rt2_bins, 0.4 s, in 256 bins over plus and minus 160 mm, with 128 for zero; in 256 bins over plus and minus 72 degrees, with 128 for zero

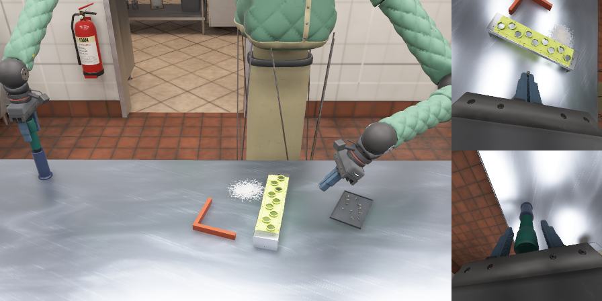R 488 -874 180, 0 1 -100, 100 -1 0, 57. L 682 52 120, 1 -62 -79, -100 0 -1, 2. Base. Camera 1618 -223 877, -83 -1 -56, -1 100 0

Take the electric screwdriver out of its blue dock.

0 127 128 114 128 128 128 123 128 128 128 128 128 128 254 128 128 128
